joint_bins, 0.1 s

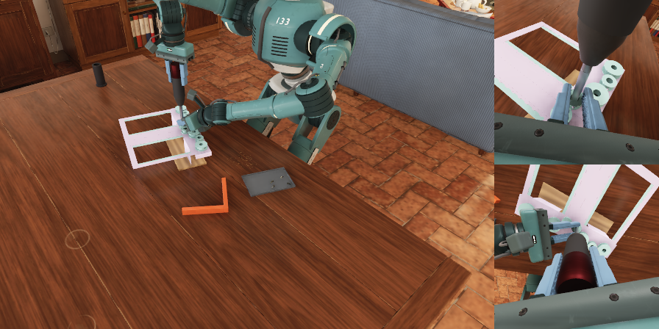R joints 110 21 -97 89 -71 91 44, 464 -52 1009, 0 0 -100, 39 -92 0, 38. L joints 87 33 -114 101 -44 10 -58, 463 -47 856, 15 -86 -49, -98 -18 0, 18. Torso joints 330. Base. Camera 1015 897 1554, -52 -57 -64, -75 66 2

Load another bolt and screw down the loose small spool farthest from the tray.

128 128 128 128 128 128 128 64 128 128 128 128 128 128 128 41 128 128 128 128
